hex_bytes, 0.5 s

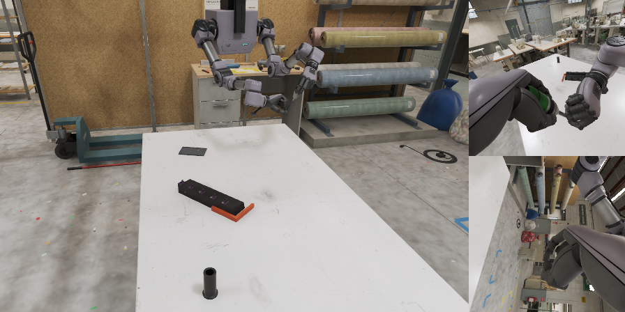R 291 559 1632, 85 50 -17, 33 -24 92, 0, tips 15 40 108, 21 51 109, 5 45 63, -12 43 56, -28 41 51. L 335 451 1653, -43 90 -10, 1 12 99, 28, tips 14 -25 124, 22 -68 125, 5 -68 125, -12 -43 56, -28 -40 51. Base. Camera 831, 1 45 89, 100 -2 0

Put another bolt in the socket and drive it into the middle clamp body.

800800800800800800FF07F87F380280081A8118007FA81D7FE7FB80F7FC7F880E8098047F9800800800DCF800800800800800800800800800800800800800800800800800800
